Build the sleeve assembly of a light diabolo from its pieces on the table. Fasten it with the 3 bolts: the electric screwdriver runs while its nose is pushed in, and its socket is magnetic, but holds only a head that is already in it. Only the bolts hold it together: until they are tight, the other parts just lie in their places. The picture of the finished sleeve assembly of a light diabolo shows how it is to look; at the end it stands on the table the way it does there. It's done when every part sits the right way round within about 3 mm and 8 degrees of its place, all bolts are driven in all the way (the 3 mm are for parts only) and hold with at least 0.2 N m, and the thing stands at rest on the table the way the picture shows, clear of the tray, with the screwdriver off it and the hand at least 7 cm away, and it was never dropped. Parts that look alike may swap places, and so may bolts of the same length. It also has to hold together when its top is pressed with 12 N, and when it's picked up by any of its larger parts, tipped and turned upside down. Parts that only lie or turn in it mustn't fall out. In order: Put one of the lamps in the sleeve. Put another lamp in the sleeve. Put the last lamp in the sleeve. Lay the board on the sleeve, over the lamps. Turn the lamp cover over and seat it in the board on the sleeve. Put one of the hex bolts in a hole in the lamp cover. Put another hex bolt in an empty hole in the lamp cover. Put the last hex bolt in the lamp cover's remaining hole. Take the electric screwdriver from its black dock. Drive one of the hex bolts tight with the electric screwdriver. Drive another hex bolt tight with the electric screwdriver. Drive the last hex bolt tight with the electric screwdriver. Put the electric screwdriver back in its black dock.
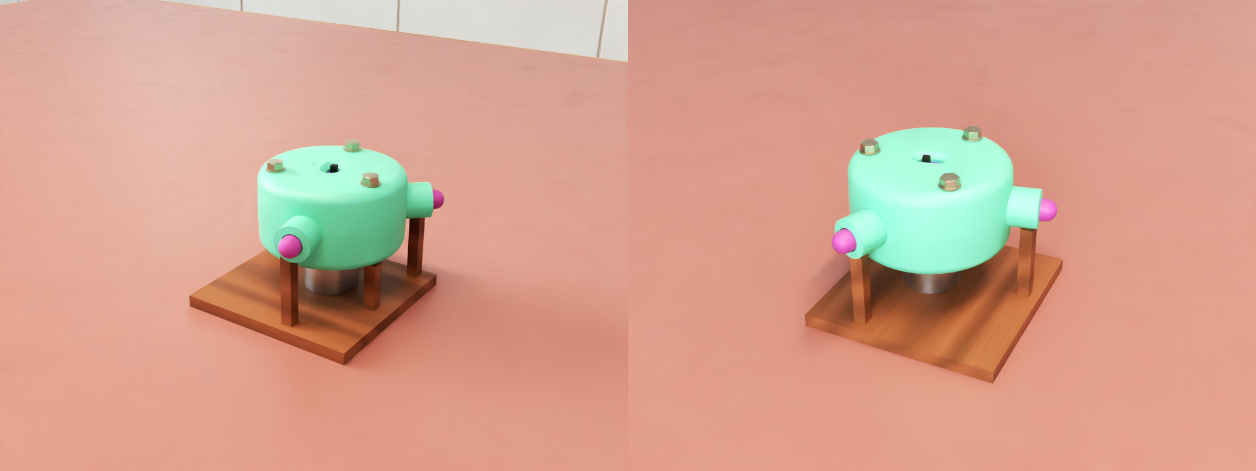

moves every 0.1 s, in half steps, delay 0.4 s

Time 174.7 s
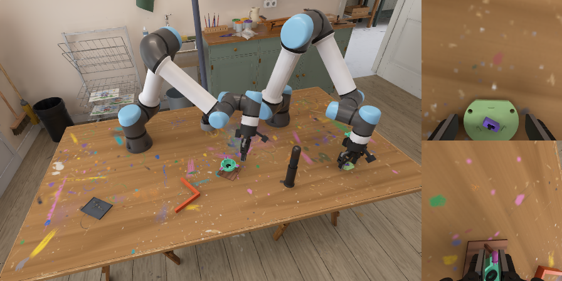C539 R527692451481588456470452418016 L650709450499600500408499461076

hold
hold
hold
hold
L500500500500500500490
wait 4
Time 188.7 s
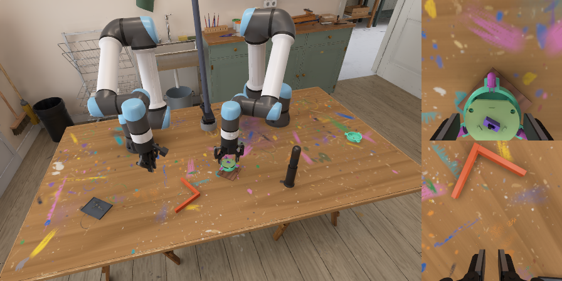C539 R429673423501600500465500406016 L509697452496600498598505518073

L501480502
L500492500
hold
hold
L500500500
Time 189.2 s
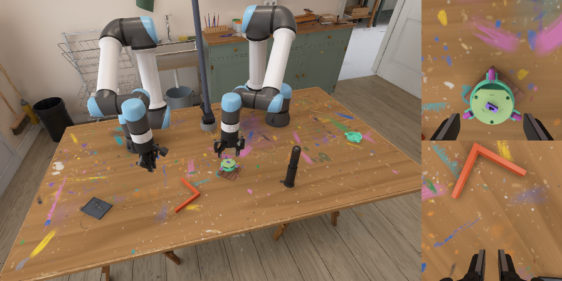C539 R429673423501600500465500406016 L510688452496600498598505518073

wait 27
L502500500
L510498502500496500500
L525496506500492500500
L550494514502484500500
L573492520502476500500
L591492525502472499500
L599492526502470499500
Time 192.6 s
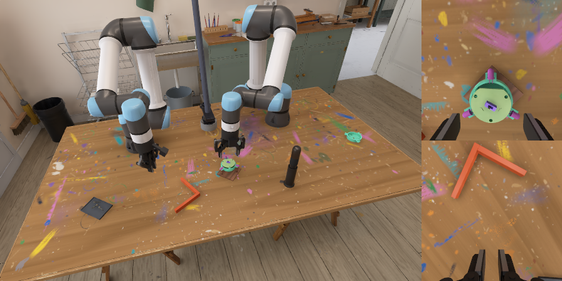C539 R429673423501600500465500406016 L511687452496600498598505519073

L600490527502468499500
L598490528502470499503
L600490529502470499500
L598492528502468499500
L600494529503468497500
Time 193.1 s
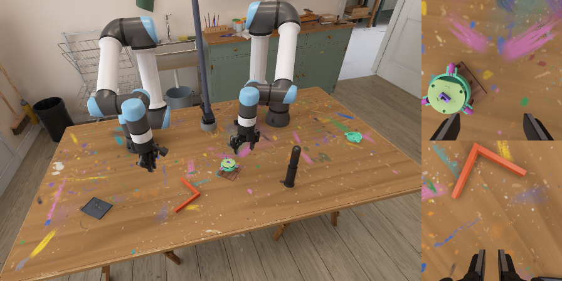C539 R429673423501600500465500406016 L531685458496600498592505540073

L600498527505468497500
L601498525503468497500
L600498527503468497504
L600496527503470497500
L601498525502470499500
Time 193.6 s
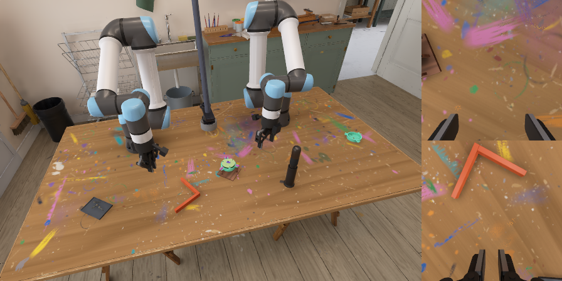C539 R429673423501600500465500406016 L557683466496600498576504565076

L603500525502468499500
L603500525503468497500
L602500527503468497500
L599498526503468497506
L597496526503468497500
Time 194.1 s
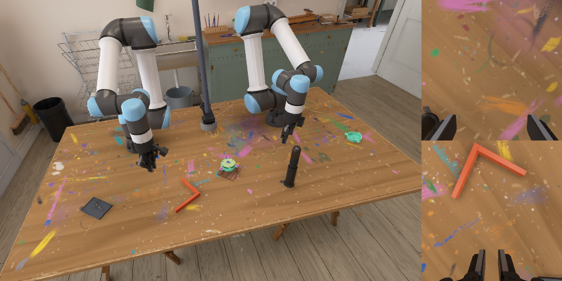C539 R429673423501600500465500406016 L584682473496600499554503584080

L597498526503470497500
L600500527502470499500
L600502527502470499500
L602502527503468497500
L604504528503468497500
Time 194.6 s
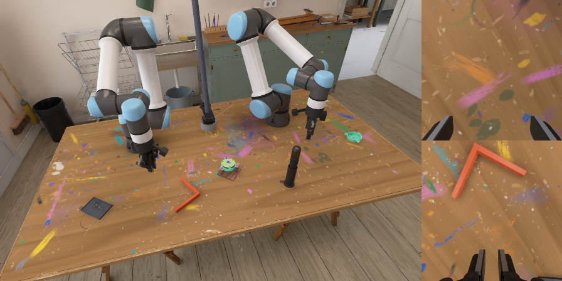C539 R429673423501600500465500406016 L610682480497600499527502596085

L605506526503468497500
L603510523502468499500
L599512523500470498500
L599516526501470496500
L600516527503468497500
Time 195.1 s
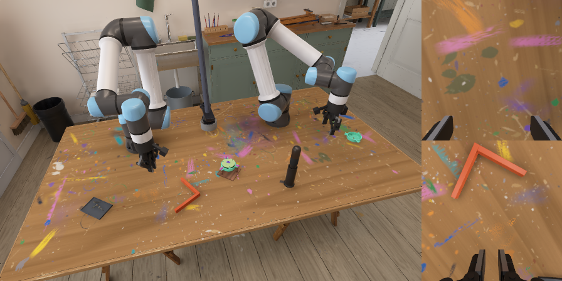C539 R429673423501600500465500406016 L637682488497600500498500600085

L599516526502468499500
L589514524501474496500
L571512520501478496500
L546508513500486498500
L523504508500492498500
